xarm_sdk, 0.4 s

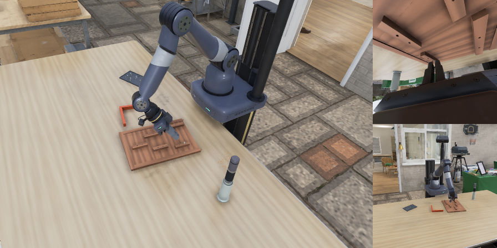R 386 142 813, -52 42 -74, -49 -86 -15, 6. Base. Camera 844 817 1641, -44 -59 -68, -84 54 8
arm.set_servo_cartesian([386.5, 142.0, 812.8, -168.9, 40.8, -22.5])
arm.set_gripper_position(45)
base.move(0.0, 0.0, 0.0)

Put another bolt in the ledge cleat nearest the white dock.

arm.set_servo_cartesian([389.2, 158.0, 810.4, -168.9, 40.9, -23.0])
arm.set_gripper_position(0)
base.move(0.1, -0.1, 0.0)
